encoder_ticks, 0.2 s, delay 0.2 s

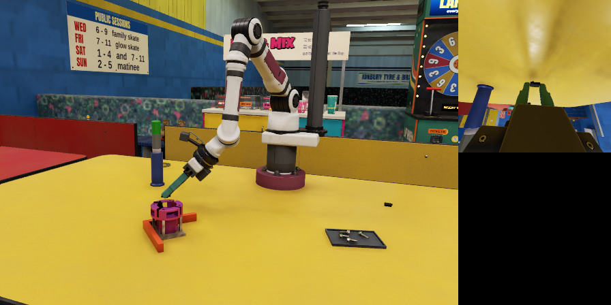R joints 18 46 126 -122 48 -21, 320 -264 31, 12 -69 -71, 99 13 4, 21. Camera 1145 196 340, -93 -31 -20, -32 95 2
2254,2571,3478,656,2598,1814,21

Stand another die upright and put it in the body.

2239,2548,3467,715,2587,1950,18
